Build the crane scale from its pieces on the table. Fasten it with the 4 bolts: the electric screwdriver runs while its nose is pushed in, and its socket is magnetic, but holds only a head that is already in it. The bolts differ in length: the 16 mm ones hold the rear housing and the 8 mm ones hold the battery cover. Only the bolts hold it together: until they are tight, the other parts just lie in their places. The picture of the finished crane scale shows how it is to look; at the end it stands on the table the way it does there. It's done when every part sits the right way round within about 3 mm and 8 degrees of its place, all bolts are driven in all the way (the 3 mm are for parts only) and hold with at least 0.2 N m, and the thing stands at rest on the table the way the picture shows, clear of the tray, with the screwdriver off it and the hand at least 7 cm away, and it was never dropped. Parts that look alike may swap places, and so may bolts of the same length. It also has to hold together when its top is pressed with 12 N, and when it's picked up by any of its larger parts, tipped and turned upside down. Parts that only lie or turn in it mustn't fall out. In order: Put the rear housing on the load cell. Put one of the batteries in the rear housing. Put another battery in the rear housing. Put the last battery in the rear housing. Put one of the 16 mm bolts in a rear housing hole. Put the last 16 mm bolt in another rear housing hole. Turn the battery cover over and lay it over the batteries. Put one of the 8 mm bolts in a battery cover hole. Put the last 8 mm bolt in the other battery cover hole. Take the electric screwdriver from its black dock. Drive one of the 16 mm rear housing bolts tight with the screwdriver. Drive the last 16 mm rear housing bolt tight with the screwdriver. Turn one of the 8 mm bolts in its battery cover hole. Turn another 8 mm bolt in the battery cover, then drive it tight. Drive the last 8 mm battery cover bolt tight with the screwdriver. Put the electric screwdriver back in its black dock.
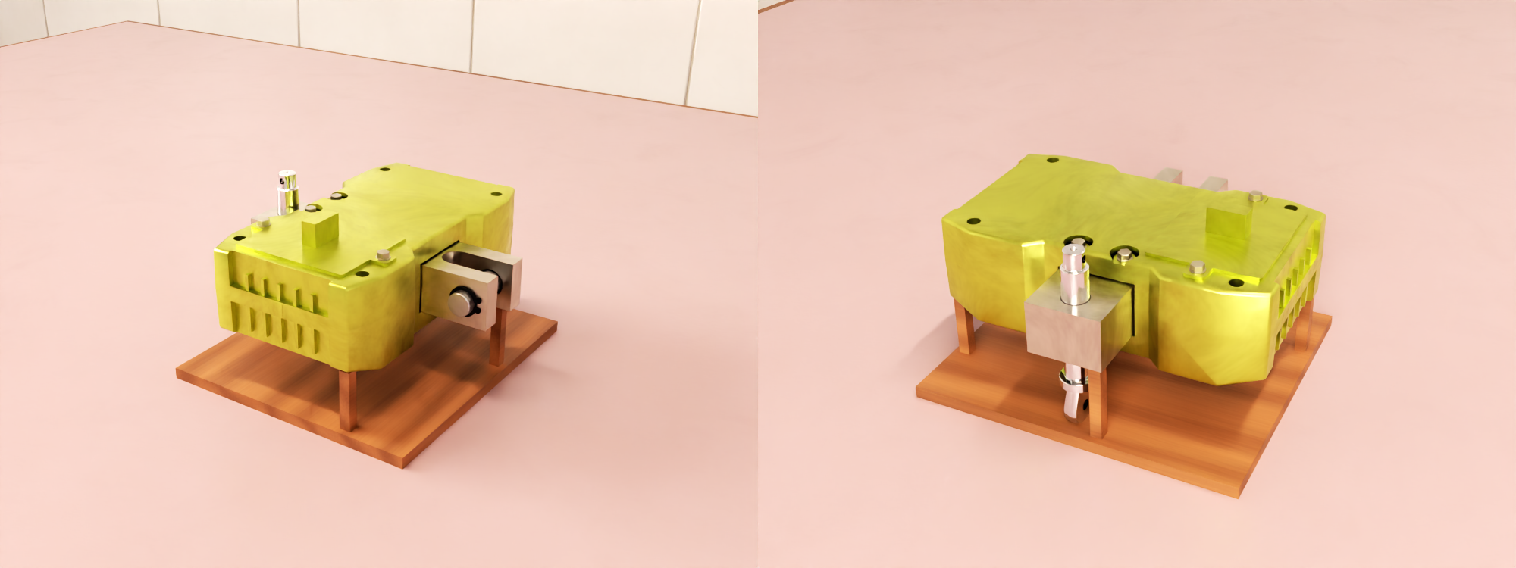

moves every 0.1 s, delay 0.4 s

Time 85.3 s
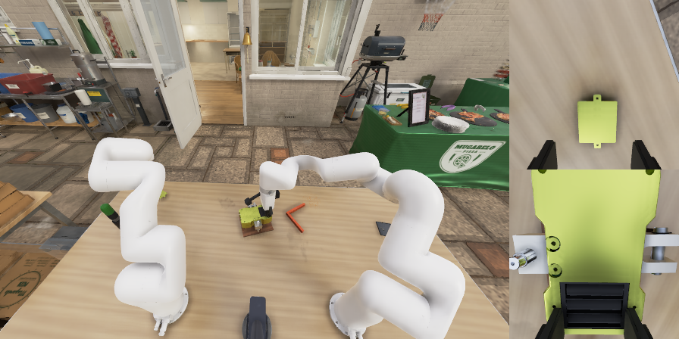C542 R514683376501600500476500597055e605591330 L353686419499600499550501587065e412589339

R499479502
R499480500
R500485500500500500500
R501490500
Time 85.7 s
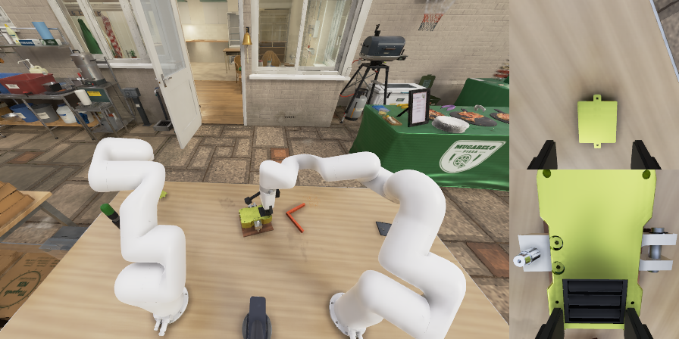C542 R514681375501600500476500597055e605591329 L353686419499600499550501587065e412589339

R501496500
hold
hold
hold
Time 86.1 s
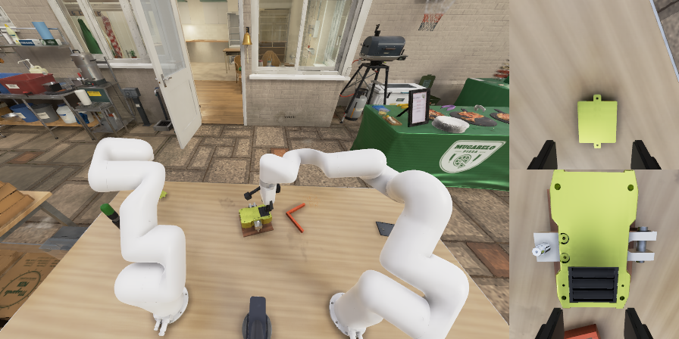C542 R514673376501600501476499597055e606588326 L353686419499600499550501587065e412589339

hold
hold
hold
hold
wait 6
